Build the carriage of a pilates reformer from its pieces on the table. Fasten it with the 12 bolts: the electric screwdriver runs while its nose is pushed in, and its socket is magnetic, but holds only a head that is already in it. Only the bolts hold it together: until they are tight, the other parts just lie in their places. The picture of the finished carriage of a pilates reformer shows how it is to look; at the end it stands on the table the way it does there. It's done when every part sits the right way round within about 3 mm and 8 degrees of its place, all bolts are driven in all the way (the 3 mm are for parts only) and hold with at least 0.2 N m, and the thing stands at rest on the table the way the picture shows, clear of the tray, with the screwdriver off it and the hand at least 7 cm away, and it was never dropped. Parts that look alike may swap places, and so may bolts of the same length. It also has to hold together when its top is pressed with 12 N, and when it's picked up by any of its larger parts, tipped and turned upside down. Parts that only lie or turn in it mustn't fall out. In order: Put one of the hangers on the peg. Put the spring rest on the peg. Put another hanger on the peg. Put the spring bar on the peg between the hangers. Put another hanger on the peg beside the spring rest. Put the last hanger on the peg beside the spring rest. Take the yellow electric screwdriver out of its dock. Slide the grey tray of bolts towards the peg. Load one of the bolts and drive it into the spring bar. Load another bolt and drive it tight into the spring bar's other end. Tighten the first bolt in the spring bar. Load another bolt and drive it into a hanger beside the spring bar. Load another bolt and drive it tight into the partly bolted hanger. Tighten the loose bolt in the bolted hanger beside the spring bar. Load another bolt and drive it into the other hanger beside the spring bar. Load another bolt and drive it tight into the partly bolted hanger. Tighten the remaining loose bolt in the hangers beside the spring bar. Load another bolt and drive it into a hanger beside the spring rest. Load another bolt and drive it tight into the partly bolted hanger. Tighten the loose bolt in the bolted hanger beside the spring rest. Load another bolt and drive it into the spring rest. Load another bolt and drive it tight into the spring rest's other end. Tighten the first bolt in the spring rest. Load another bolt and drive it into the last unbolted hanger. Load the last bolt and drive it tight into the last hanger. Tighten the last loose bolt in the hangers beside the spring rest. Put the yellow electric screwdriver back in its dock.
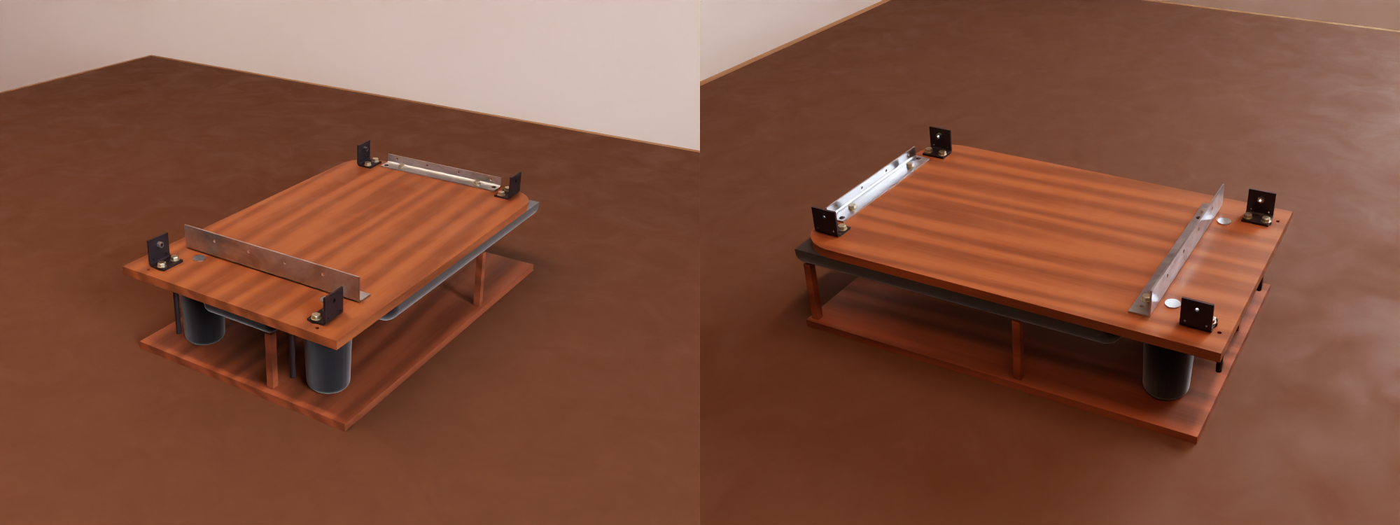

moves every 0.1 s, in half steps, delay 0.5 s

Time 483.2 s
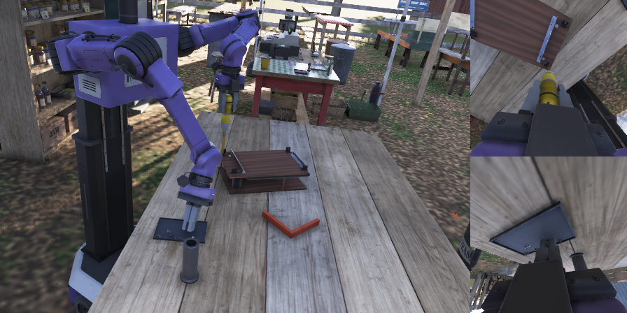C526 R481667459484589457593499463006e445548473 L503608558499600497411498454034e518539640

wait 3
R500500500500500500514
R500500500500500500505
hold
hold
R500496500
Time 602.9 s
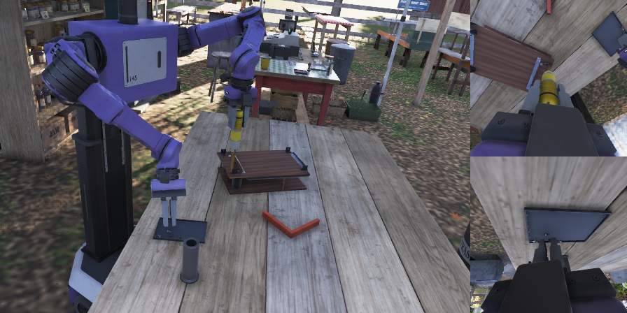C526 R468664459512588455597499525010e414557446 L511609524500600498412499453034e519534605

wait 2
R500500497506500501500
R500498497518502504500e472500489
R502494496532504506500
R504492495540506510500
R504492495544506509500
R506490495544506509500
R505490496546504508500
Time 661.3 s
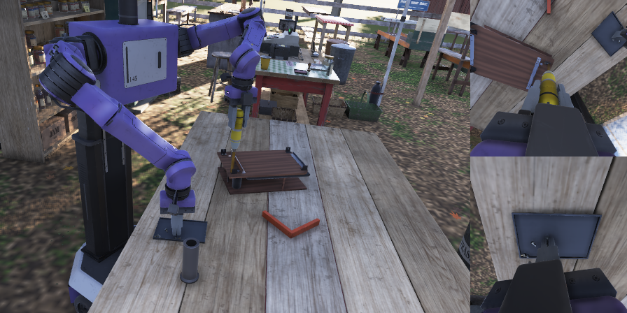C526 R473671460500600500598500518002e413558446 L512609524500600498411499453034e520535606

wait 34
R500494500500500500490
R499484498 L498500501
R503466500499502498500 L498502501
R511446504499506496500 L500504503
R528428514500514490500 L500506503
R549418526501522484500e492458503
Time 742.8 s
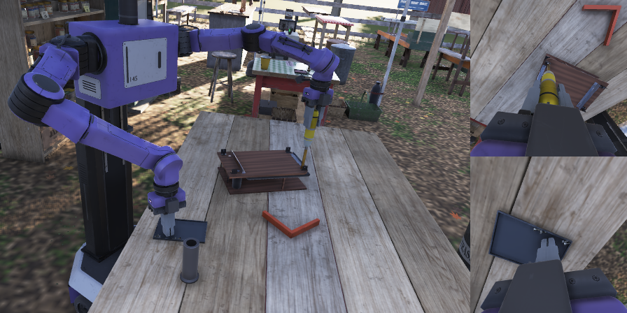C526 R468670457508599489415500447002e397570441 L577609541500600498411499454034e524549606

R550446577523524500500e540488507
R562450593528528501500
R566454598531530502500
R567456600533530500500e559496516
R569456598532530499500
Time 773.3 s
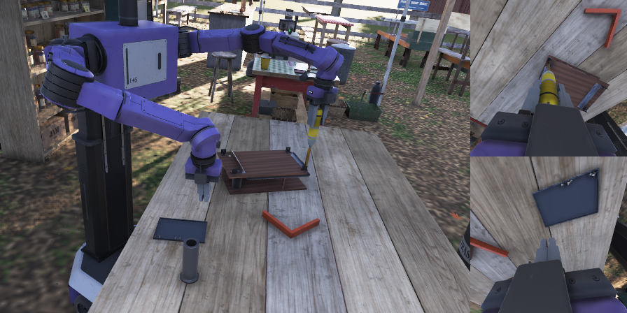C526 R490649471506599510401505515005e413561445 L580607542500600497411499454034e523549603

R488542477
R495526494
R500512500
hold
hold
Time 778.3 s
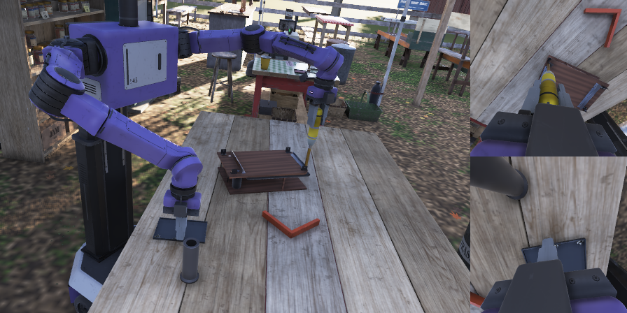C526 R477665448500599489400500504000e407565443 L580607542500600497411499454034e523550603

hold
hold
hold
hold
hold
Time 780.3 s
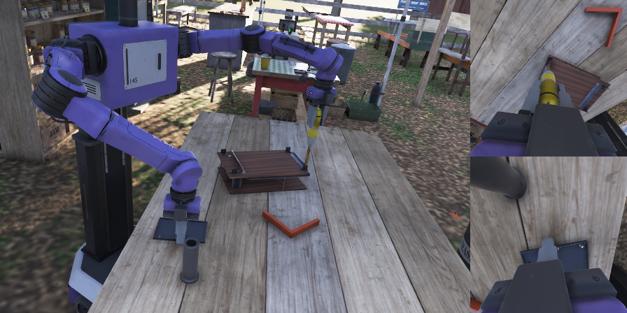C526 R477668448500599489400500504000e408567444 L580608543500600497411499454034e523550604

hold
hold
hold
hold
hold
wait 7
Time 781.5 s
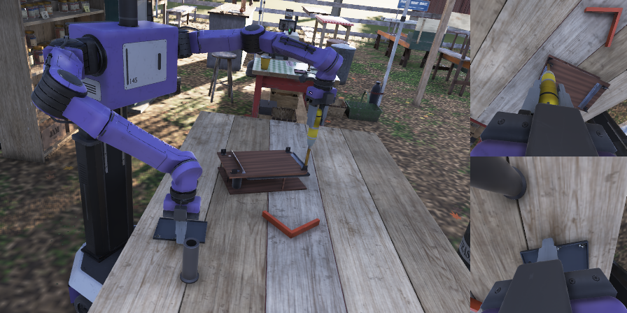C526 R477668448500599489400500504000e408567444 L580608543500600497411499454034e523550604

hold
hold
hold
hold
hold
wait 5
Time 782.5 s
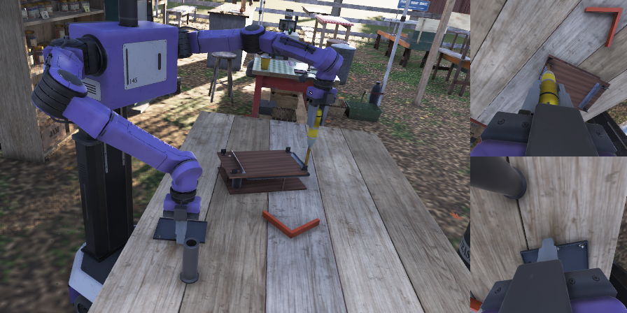C526 R477668448500599489400500504000e408567444 L580608543500600497411499454034e523550604

R500502500
R502506499
R500508500
R500510500
R500508500
R500508500
R500500500 L500498500
hold
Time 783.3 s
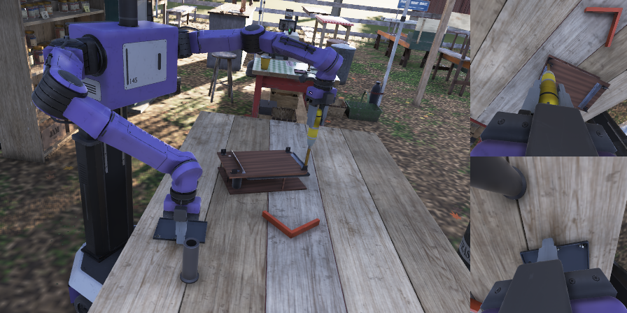C526 R477669448500599489400500504000e409567444 L580608543500600497411499454034e523550604

hold
hold
hold
hold
hold
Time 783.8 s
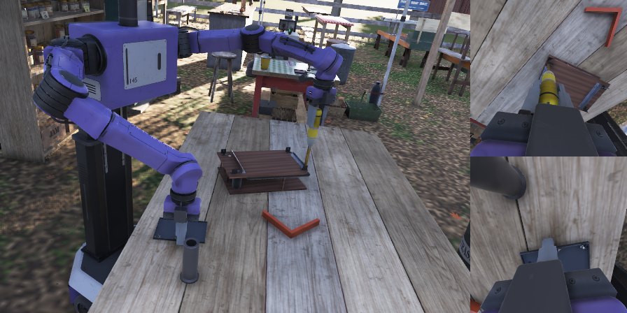C526 R477669448500599489400500504000e409567444 L580608543500600497411498454034e523550604

R500498503500498500500
R498498504502498499500
R498498507
R499498508
R501500512
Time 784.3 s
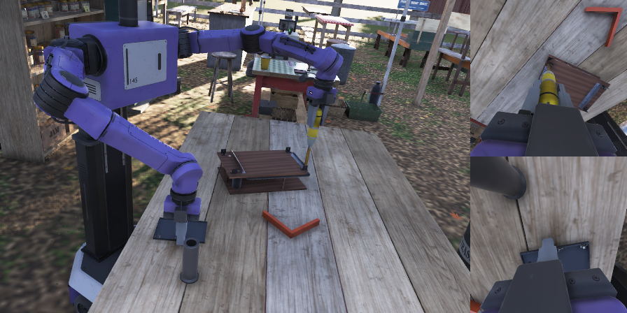C526 R477669448500599489400500504000e409567444 L580608543500600497411498454034e523550604

R504500512
R505500514
R508498514
R508498514
R508498514
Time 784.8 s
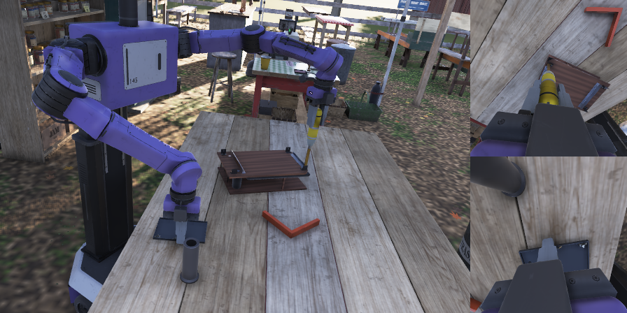C526 R477669449500599490400501503000e409567444 L580608543500600497411498454034e523550604

R508500514
R509500516
R509500516
R506498515
R506498515
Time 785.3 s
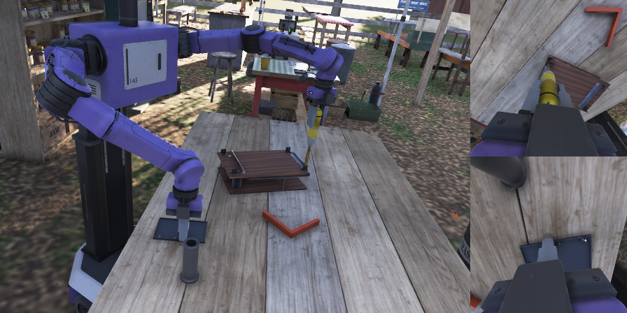C526 R479669452500599490400501503000e410567445 L580608543500600497411498454034e523550604

R507498512
R506494505
R502486496
R491480484e482496493
R479480476 Le500500500
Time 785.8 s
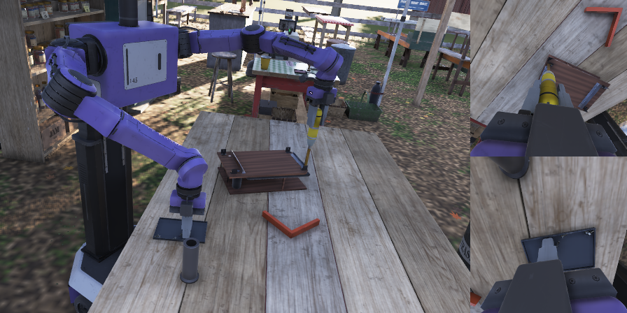C526 R481669455500599490400501503000e413566445 L580608543500600497411498454034e523550604

R468486464
R462490459
R466490461
R473492470
R484496482
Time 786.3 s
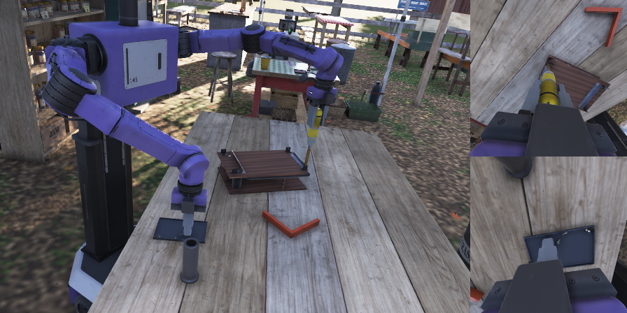C526 R481666455500599490400501503000e413565445 L580608543500600497411498454034e523549604

R491498492
hold
hold
hold
hold
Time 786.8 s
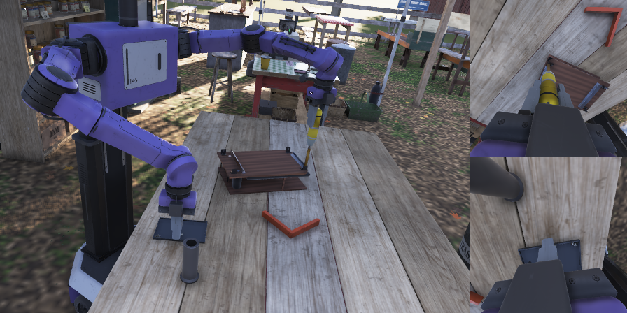C526 R474664447501599490400501503000e404565442 L580608543500600497411498454034e523550604

hold
hold
hold
hold
hold
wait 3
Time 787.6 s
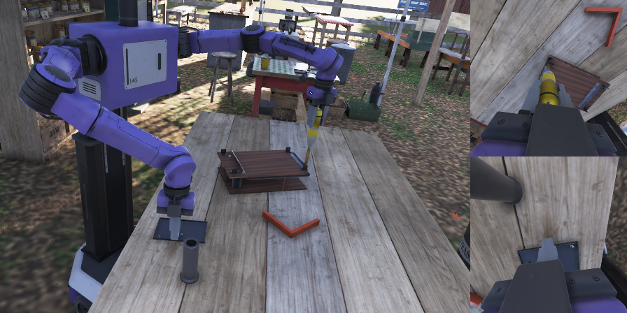C526 R473664446500599490400501503000e403564442 L580608543500600497411498454034e523550604

hold
hold
hold
hold
hold
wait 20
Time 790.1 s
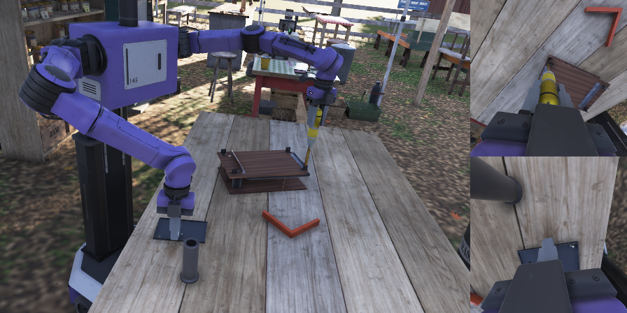C526 R473664446500599490400501503000e403564442 L580608543500600497411498454034e523550604

hold
hold
hold
hold
hold
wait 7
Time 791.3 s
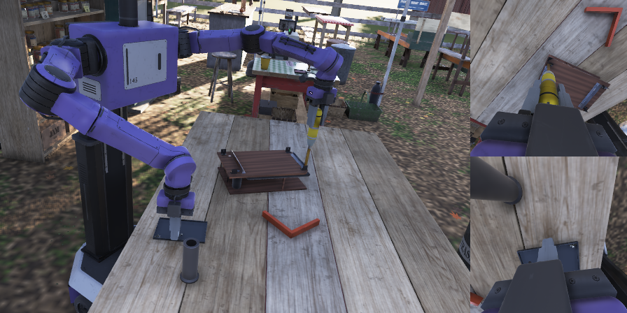C526 R473664446500599490400501503000e403564442 L580608543500600497411498454034e523550604

hold
hold
hold
hold
hold
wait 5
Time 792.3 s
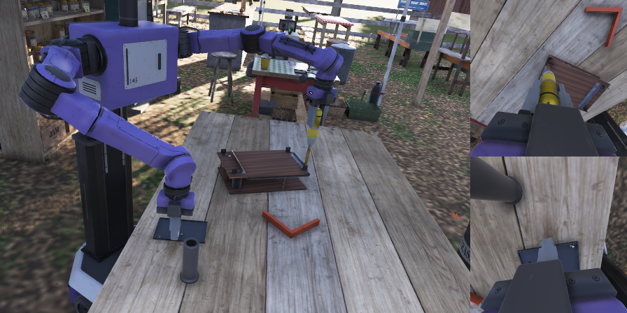C526 R473664446500599490400501503000e403564442 L580608543500600497411498454034e523550604

hold
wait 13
R496508505
R494518509
R493524510
R496522505
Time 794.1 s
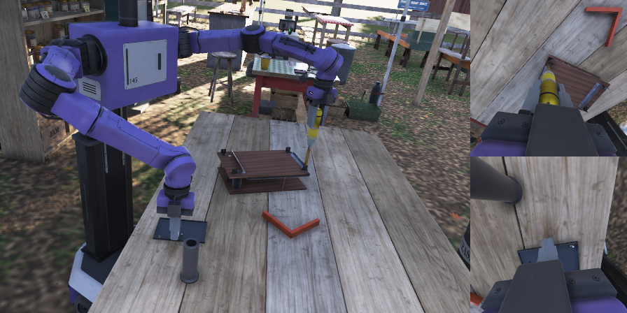C526 R473664446500599490400501503000e403564442 L580608543500600497411498454034e523550604

R498514501500500500500
R498508501
hold
R498502504
R500500507
R500500510
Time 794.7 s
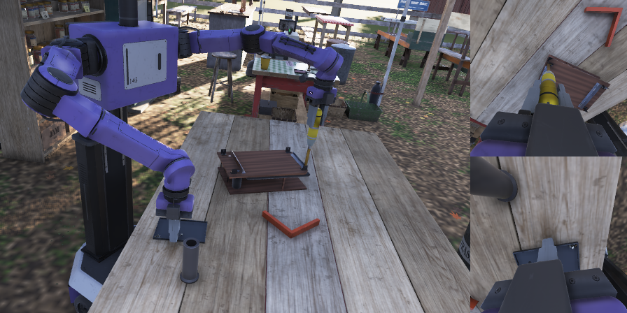C526 R473668448500599490400501503000e404566442 L580608543500600497411498454034e523550604

R500498510
R498498511
R498498514
R499500518
R500502520
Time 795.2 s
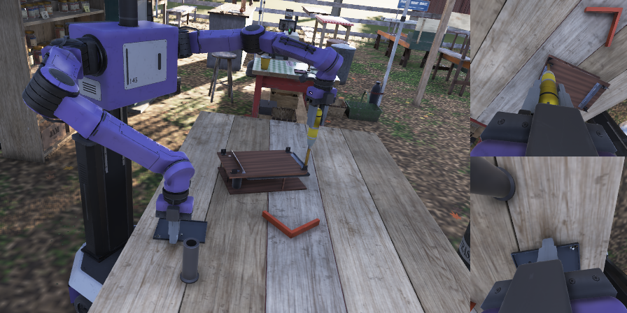C526 R472669448500599490400501503000e404566443 L580608543500600497411498454034e523550604

R500502520
R499502518
R500502517
R500502517
R500502517
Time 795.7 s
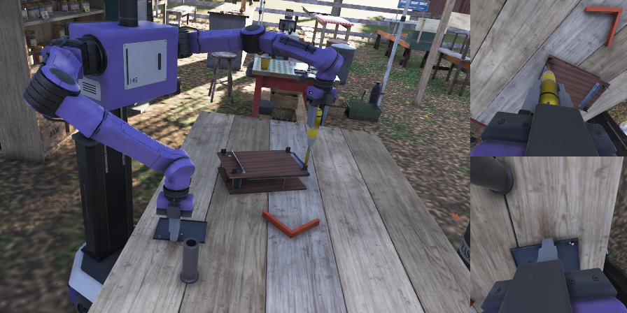C526 R472669451500599490400501503000e405566443 L580608543500600497411498454034e523550604

R499504518
R499504518
R500504520
R502502519
R502502519
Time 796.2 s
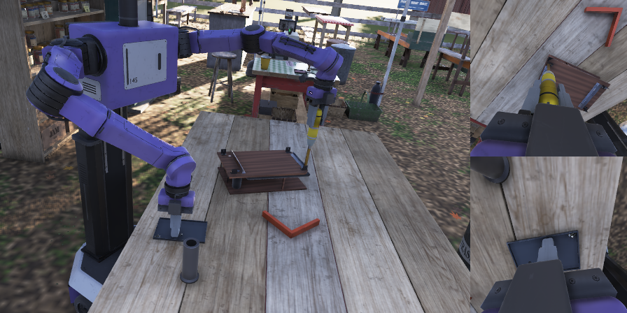C526 R473669455500599490400501503000e406565443 L580608543500600497411498454034e523550604

R500500517e503506500
R500500517 Le500500500
R499500516e503506500
R498498511 Le501494502
R498494504e497502500
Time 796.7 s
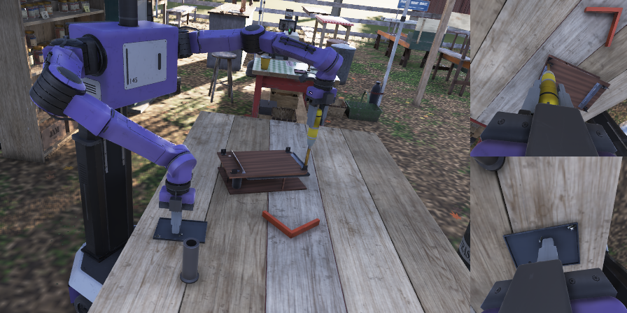C526 R473669460500599490400501503000e408565444 L580608543500600497411498454034e523550604

R500486490500506500500
R502484479500516500500
R503486468500528500500
R504492459500538500500
R506498455500544500500
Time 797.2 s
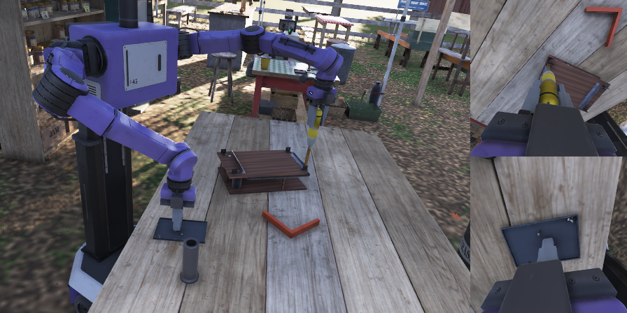C526 R473669463500599490400501503000e409565444 L580608543500600497411498454034e523551604

R506500455500544500500e500504500
R505506466500534500500
R502512479500522500500
R501514492
R500510497
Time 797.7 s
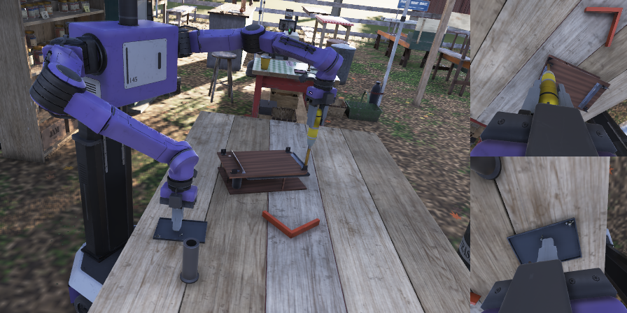C526 R473666458499599490401500517000e408564444 L580608543500600497411499454034e523549604

hold
R498502501
R501500504
R502500509
R504500512
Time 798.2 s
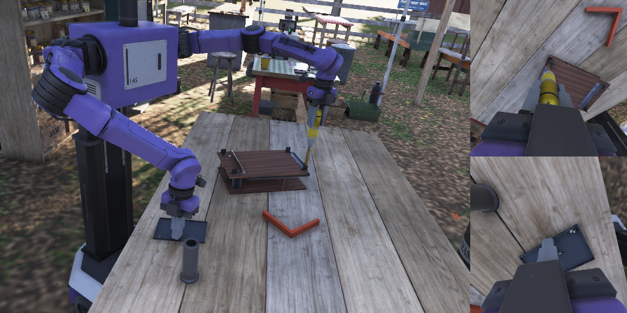C526 R474668452496599491408500540000e409565444 L580608543500600497411499454034e523550604

R504500512
R505498514
R504498515
R505500516
R505500516
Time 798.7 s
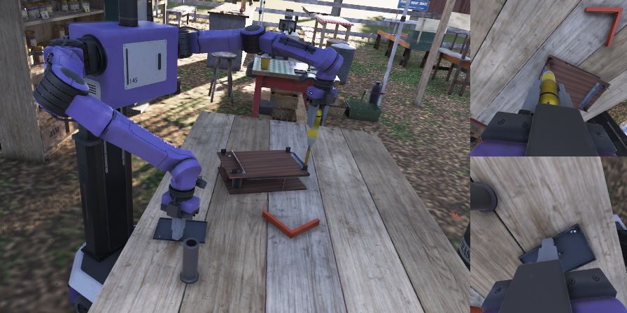C526 R475669452496599491408500540000e409565444 L580608543500600497411499454034e523550604

R508500517
R508500517
R507500512
R504498509
R500492503
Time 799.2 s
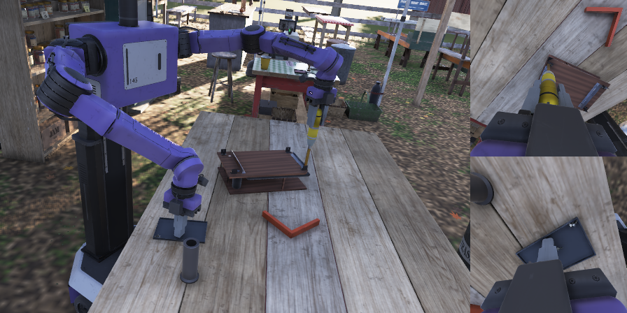C526 R476669456496599490408500540000e411565445 L580608543500600497411499454034e523550604

R493484498
R478482484e469494488
R461486474
R448492467
R443494468
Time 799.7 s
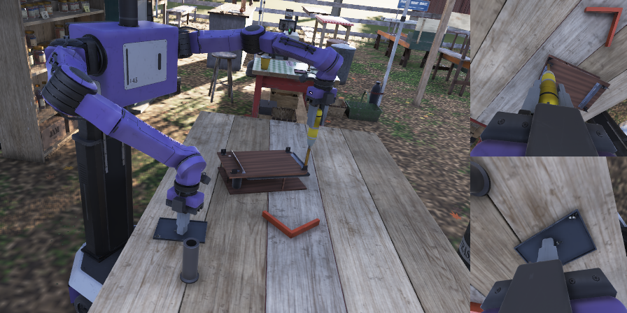C526 R477669459496599490408500540000e413565446 L580608543500600497411498454034e523550604

R442494466
R442492469
R450492473e443500490
R459494478
R475496486
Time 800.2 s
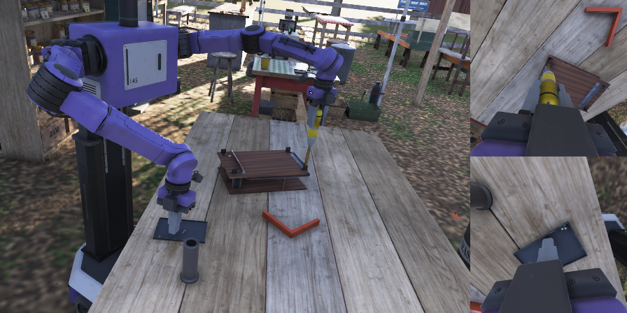C526 R470666454497599490408501540000e406563443 L580608543500600497411498454034e523550604

hold
hold
R500500500
hold
hold
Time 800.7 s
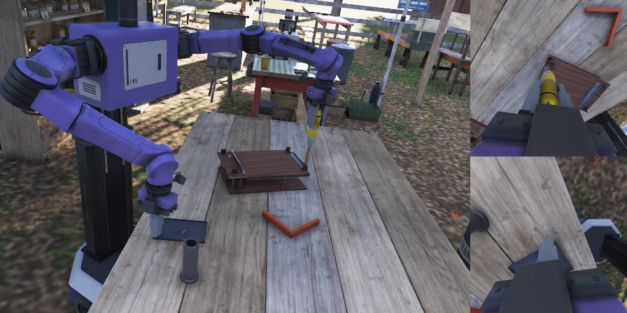C526 R459664448497599491408501540000e394562441 L580608543500600497411499454034e523550604

hold
hold
hold
hold
hold
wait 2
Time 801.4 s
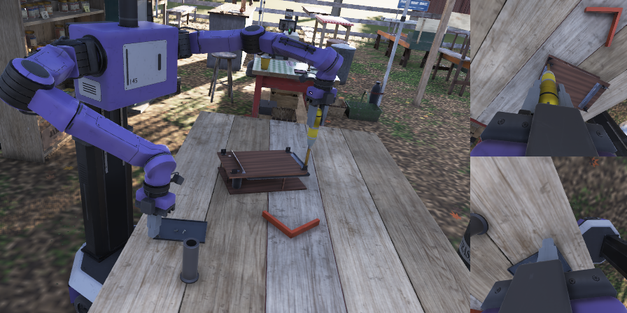C526 R458664448496599491408500540000e392562440 L580608543500600497411498454034e523550604

hold
hold
hold
hold
hold
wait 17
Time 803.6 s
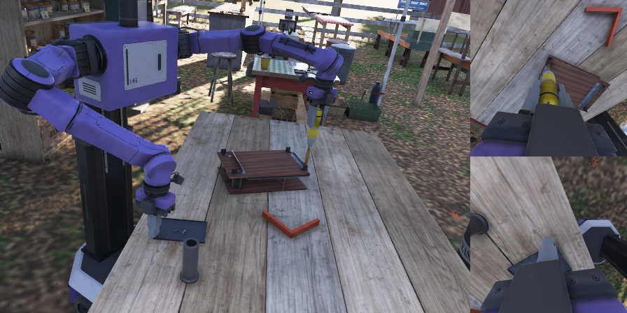C526 R458664448496599491408500540000e392562440 L580608543500600497411498454034e523550604

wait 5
R500510503
R502522506
R502526506
R501522504
R500512503
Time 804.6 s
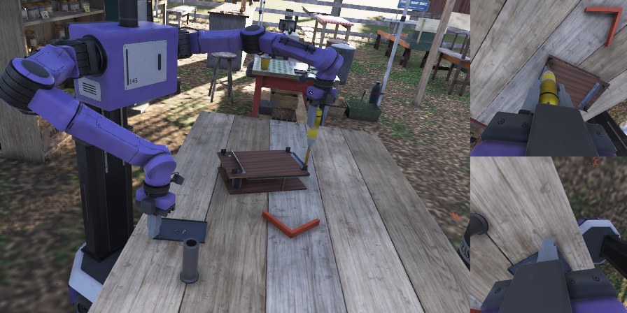C526 R458664448496599491408500540000e392562440 L580608543500600497411498454034e523550604

R498506501
R501502502
R501502504
R502502506
R502500509
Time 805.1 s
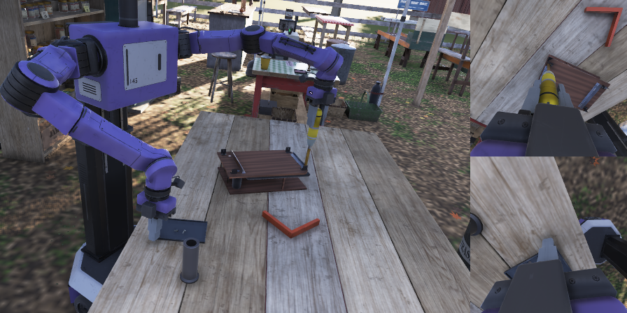C526 R459668448496599491408500540000e395563441 L580608543500600497411498454034e523550604

R503500510
R504500512
R506500515
R506500518
R506500518
